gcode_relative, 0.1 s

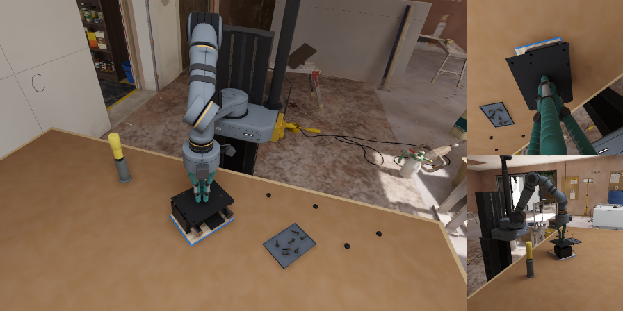R 511 35 109, 0 0 -100, -11 -99 0, 10. Base. Camera 999 224 704, -76 -16 -63, -26 96 8

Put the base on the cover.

G91 G1 X0.0 Y-1.4 Z-1.0 A-0.3 B0.4 C0.0 S0.0
